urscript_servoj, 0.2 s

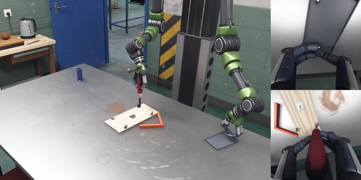R joints -16 -15 102 37 -68 112, 369 -73 157, 0 1 -100, -25 -97 -1, 19, tips 0 -18 145, 12 18 146, -12 17 145. L joints 56 11 50 14 -99 22, 277 468 25, -3 -2 -100, -18 -98 2, 0, tips 0 4 127, 12 -3 130, -12 -3 130. Torso joints 827. Base. Camera 1408 800 836, -67 -59 -46, -67 75 2
servoj([-0.2772, -0.2555, 1.7721, 0.6460, -1.1926, 1.9593]) # right
rq_move(217) # right
set_thumb([0.000, -0.018, 0.145]) # right
set_index([0.012, 0.018, 0.146]) # right
set_middle([-0.012, 0.017, 0.145]) # right
servoj([0.9789, 0.1901, 0.8665, 0.2487, -1.7337, 0.3783]) # left
rq_move(255) # left
set_thumb([0.000, 0.004, 0.127]) # left
set_index([0.012, -0.003, 0.130]) # left
set_middle([-0.012, -0.003, 0.130]) # left
set_torso([0.827])
set_base([0.000, 0.000, 0.0000])

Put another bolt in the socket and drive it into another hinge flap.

servoj([-0.2752, -0.2552, 1.7570, 0.6494, -1.1853, 1.9494]) # right
rq_move(247) # right
set_thumb([0.000, 0.000, 0.137]) # right
set_index([0.012, 0.001, 0.139]) # right
set_middle([-0.012, 0.001, 0.139]) # right
servoj([0.9784, 0.1892, 0.8691, 0.2490, -1.7354, 0.3794]) # left
set_thumb([0.000, 0.003, 0.127]) # left
set_index([0.012, -0.002, 0.128]) # left
set_middle([-0.012, 0.000, 0.129]) # left
set_base([0.000, 0.000, -0.0001])
